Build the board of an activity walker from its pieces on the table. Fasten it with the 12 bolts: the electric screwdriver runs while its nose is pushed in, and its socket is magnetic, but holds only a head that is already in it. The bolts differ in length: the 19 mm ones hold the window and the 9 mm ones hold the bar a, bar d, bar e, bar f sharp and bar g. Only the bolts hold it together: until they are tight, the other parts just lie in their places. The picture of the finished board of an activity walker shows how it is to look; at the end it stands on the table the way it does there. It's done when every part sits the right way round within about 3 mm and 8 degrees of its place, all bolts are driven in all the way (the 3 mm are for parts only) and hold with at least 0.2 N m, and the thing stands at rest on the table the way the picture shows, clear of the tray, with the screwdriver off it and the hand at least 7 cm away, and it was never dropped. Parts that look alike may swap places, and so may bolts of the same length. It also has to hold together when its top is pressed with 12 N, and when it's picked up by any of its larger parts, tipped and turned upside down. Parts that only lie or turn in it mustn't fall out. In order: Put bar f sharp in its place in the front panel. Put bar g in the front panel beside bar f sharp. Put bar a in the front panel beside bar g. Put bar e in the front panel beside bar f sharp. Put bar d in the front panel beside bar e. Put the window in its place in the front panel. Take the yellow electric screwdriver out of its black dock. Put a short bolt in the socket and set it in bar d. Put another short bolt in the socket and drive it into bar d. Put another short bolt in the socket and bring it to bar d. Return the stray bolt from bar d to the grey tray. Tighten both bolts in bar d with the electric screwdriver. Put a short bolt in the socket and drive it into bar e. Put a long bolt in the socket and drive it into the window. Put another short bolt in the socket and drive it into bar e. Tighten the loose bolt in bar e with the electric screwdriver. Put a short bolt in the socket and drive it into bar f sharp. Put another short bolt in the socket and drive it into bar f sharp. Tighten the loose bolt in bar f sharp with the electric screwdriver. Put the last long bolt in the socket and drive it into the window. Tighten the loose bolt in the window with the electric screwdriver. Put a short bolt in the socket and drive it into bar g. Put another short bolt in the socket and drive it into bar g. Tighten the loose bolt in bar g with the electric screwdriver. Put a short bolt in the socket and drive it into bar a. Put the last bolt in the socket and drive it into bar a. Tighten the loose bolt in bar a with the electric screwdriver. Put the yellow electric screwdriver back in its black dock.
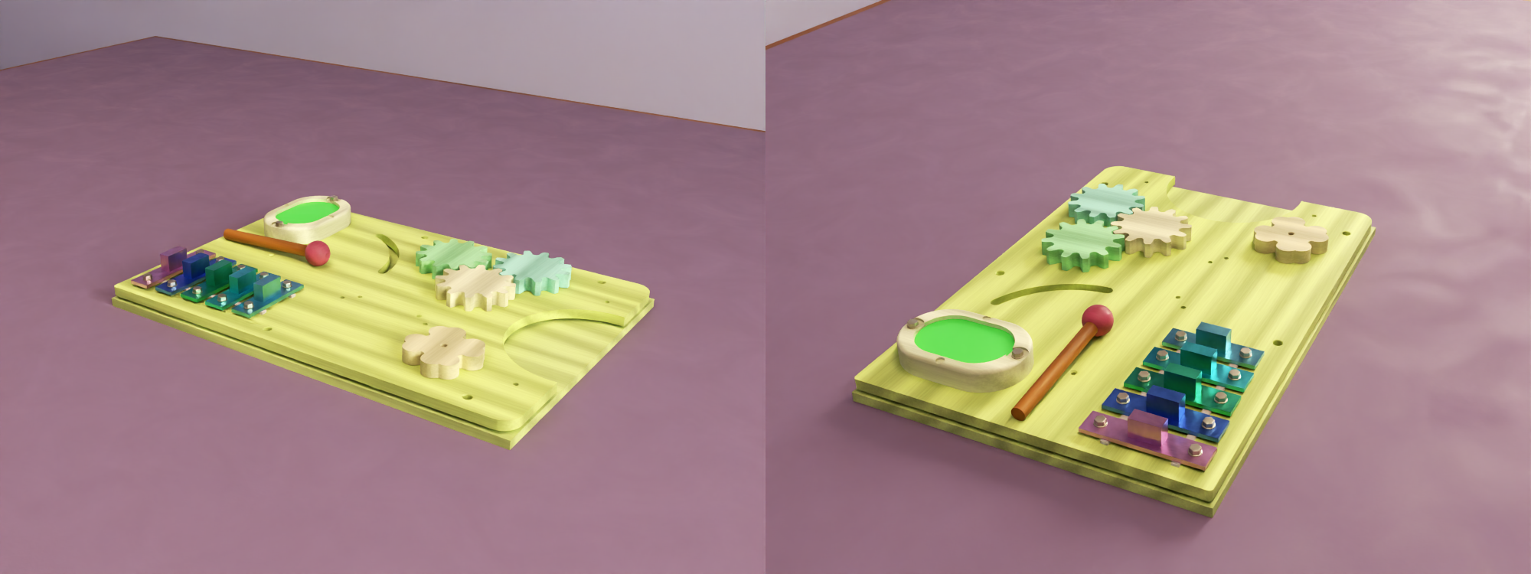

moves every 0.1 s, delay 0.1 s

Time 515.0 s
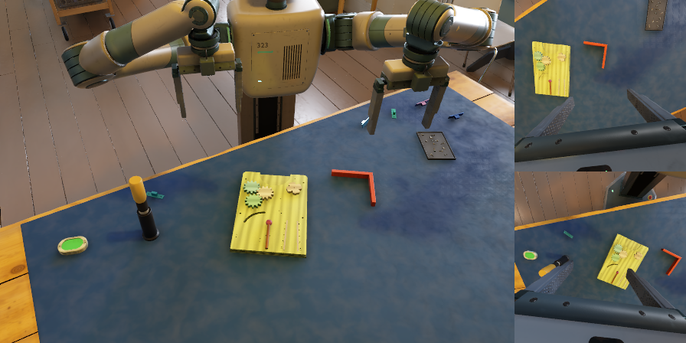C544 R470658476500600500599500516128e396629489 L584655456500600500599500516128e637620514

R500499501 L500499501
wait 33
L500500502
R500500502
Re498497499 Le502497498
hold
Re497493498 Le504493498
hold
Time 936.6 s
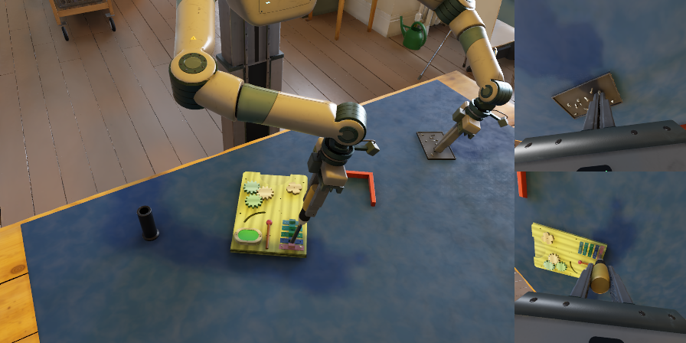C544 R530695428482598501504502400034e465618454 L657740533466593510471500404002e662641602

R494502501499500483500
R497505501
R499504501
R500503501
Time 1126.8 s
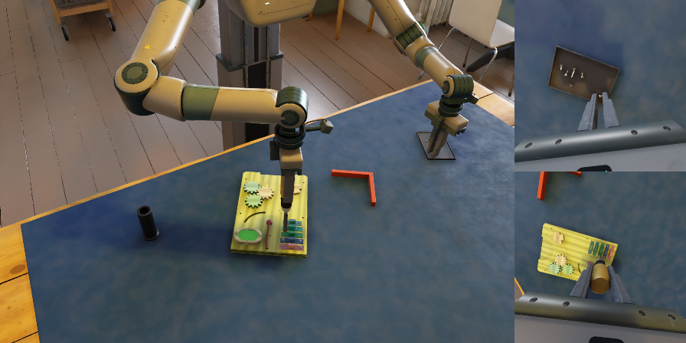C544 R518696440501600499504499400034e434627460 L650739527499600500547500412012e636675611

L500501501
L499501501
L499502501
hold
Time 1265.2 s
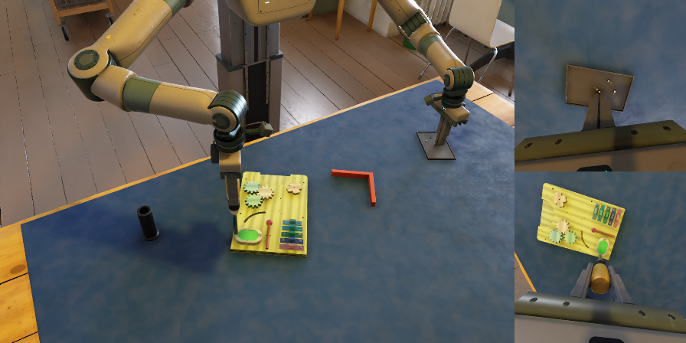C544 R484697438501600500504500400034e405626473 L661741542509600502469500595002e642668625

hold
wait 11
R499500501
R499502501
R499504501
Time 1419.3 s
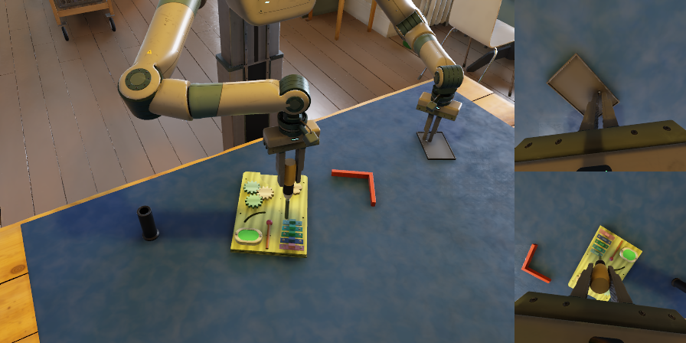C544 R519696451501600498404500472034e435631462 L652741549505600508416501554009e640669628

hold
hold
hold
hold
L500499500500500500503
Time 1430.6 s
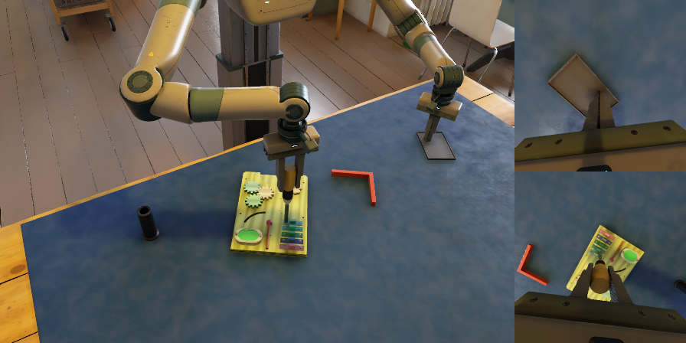C544 R519700450501600499404500472034e435634462 L653741549505600508416500554002e640669628

R499500501
R500498501
hold
R500499502
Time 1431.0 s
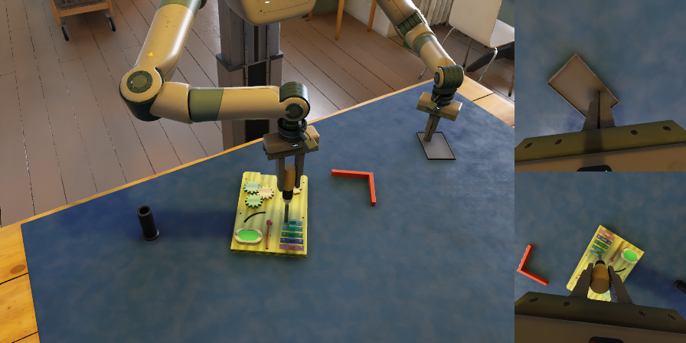C544 R519700450501600498404500472034e435633462 L653741549505600508416500554002e640669628

hold
hold
hold
hold
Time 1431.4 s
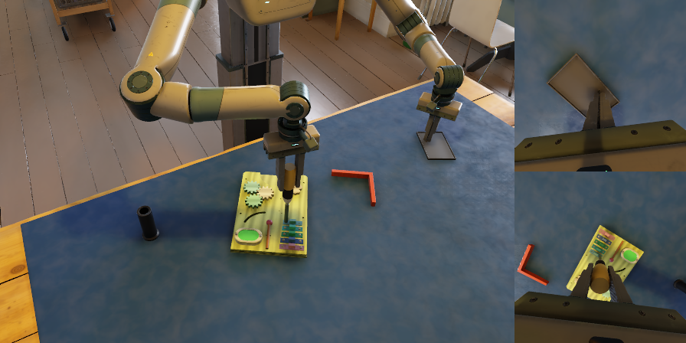C544 R519700451500600498404500472034e435633462 L653741549505600508416500554002e640669628

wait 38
R499500500501500499500
R497500499502500498500
R495501498503500497500
R493501496504500495500
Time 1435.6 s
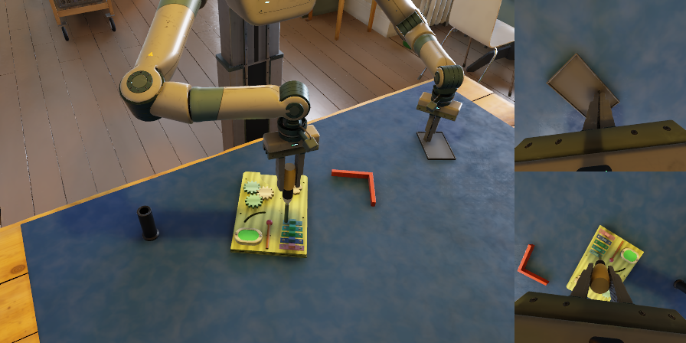C544 R519700450501600498404500472034e435633462 L653741549505600508416500554002e640669628

R490502494506500493500
R488502492507500491500
R486502491508500490500
R485503490509500489500
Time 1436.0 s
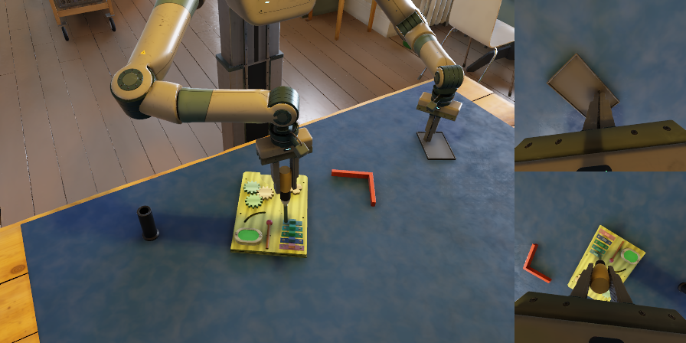C544 R517700448508600504404509472034e429633464 L653741549505600508416500554002e640669628

R484504489509500489500
R484505489509500489500
R485505489509500489500
R485506490509500489500
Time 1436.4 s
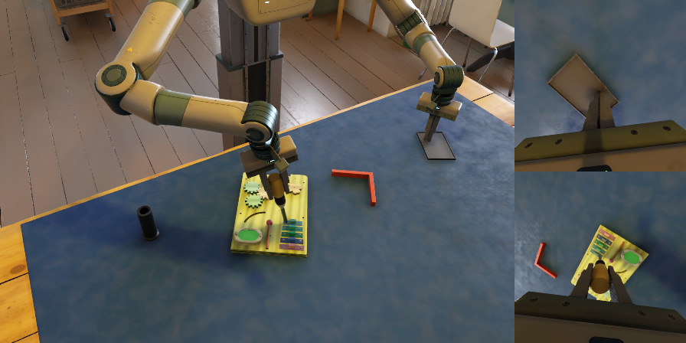C544 R512701445521597514406524474034e420632468 L652741549505600508416500554002e640669628

R487506491508500490500
R488505492507500491500
R490504494506500492500
R493501496504500495500
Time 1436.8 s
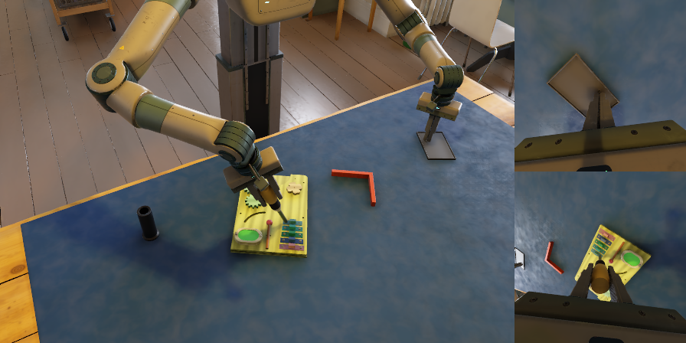C544 R508703441533592524410538477034e414633471 L652741549505600508416500554002e640669628

R495498498503500497500
R498493499
R499488500 L500497501
R500483502 L500491502
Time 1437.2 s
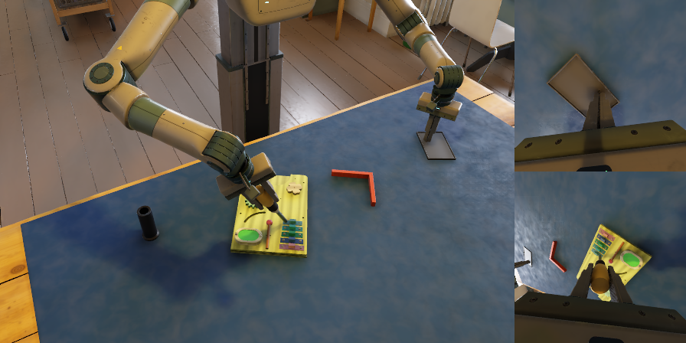C544 R506703440537589527412543479034e412633472 L652741548505600508416500554002e640669628

R505480507 L495484499499501501500
R515478516 L484476492496502505500
R528478526499500501500 L468473483493504509500
R539480535 L452479473488506514500
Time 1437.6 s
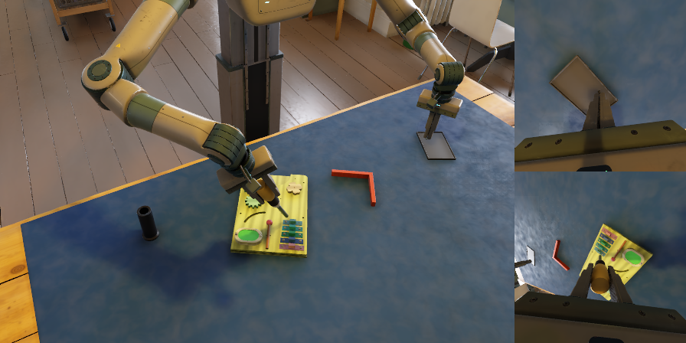C544 R507698441537589527412543479034e412631471 L651737548504600506416500554002e640668629

R546484542498500502500 L439487466485507517500
R549486546498500502500 L432492463483508519500e481517496
R551486549498500502500 L429493461482508520500
R551485549498500502500 L429493459481508519500
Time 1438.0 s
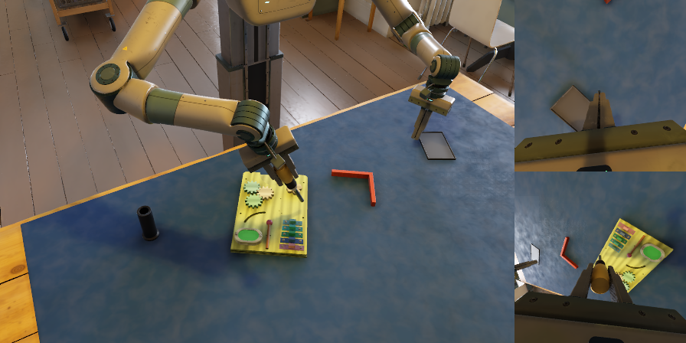C544 R521693453535590525411540478034e418633468 L634731538488599493421495561002e637672628

R551486550 L430493458481508519500
R550487549499500502500 L430494458480508518500
R549487549499500502500 L431493459480508518500
R550487548498499502500 L430492458479507518500
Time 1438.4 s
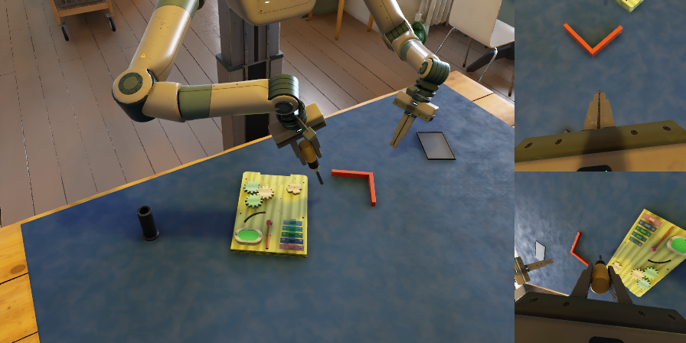C544 R537689469533592523410538477034e432636465 L611729525466591475428492569002e628679626

R548487546498499502500e559505492 L432491459479506517500
R543488541 L434492462479505516500
R534490534499500501500 L440492466481505513500
R522492524 L451492472485504510500
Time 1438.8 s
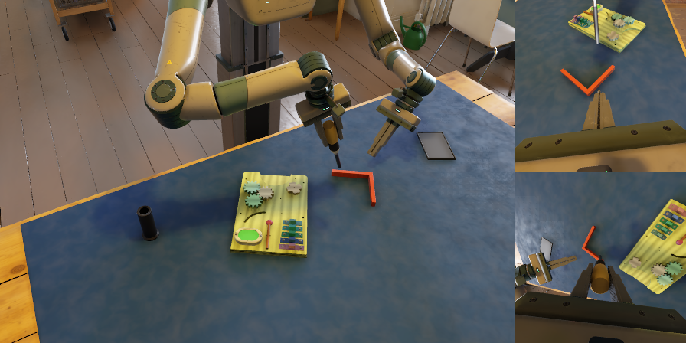C544 R553685483530593522409535476034e450639462 L589727511448575460435495576002e617686623

R513494515 L463492479490502507500
R506496508 L477494487494501504500
R503497504 L487495493
R502497504500500500500 L494497496
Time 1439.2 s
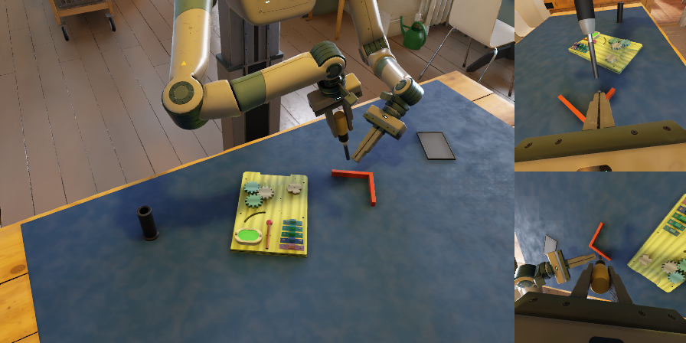C544 R559684489529593521409534476034e458639462 L576725503439564452438500578002e608690620

R502497503 L497497498
R502498504 L498498498
R502498503 L497498499
R501498503 L497498499
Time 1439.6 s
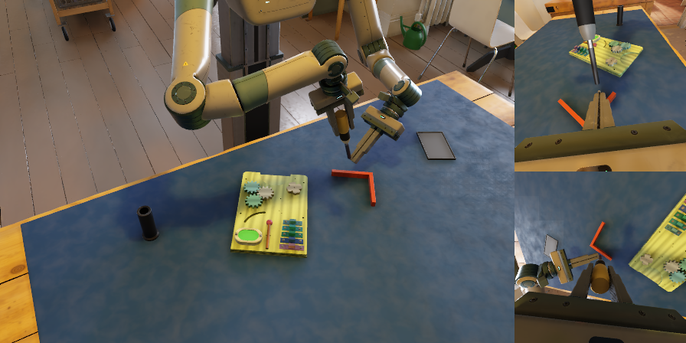C544 R560683490529593521409534476034e459639462 L574724502439563452438500579002e608691619

R501497503 L497498499
hold
hold
R500498502 L499499500
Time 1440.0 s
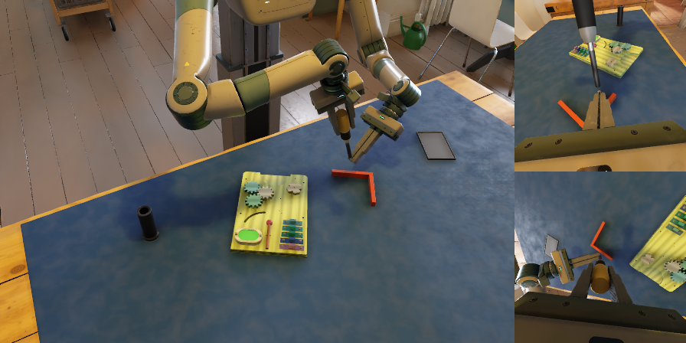C544 R561683491529593521409534476034e460639462 L574724502439563452438500579002e607691618

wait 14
L499498501
L499495501
L499494501
L499493501
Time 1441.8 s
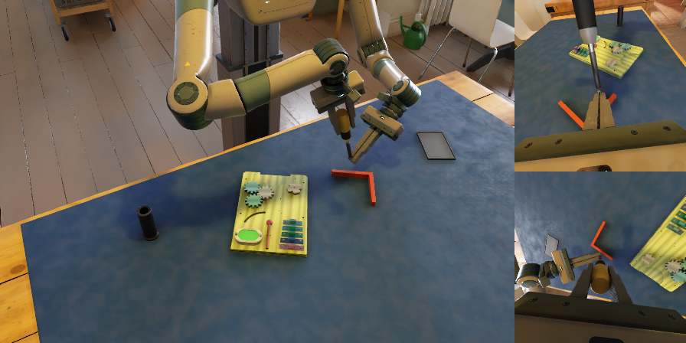C544 R561683491529593521409534476034e461639462 L573724501439563452438500579002e607691618

L499494500
L499495500
L499496500
hold
